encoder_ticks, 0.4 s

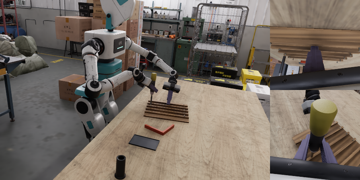R joints 35 47 -54 128 -130 51 8, 430 -20 142, 41 68 -61, 86 -52 0, 30. L joints 59 35 -80 72 117 -49 121, 531 54 27, 5 -74 -67, 96 23 -18, 0. Torso joints 354. Base. Camera 757 -1478 678, -29 89 -35, 94 33 7
2450,2579,1430,3503,571,2633,2143,30,2721,2450,1135,2863,3374,1488,3422,0,354,0,0,2048

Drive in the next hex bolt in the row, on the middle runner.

2452,2575,1429,3498,570,2634,2143,0,2717,2440,1126,2849,3364,1488,3422,0,354,0,0,2048
